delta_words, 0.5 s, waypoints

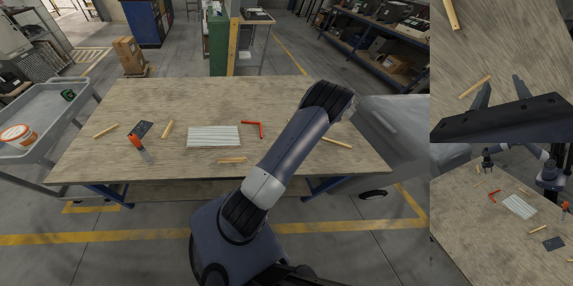R 493 592 534, 0 100 0, -35 0 -94, 50. Base. Camera 688, 0 80 60, 100 0 0

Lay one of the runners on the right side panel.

R right 21 down 21 away 8 cw 7 close 1
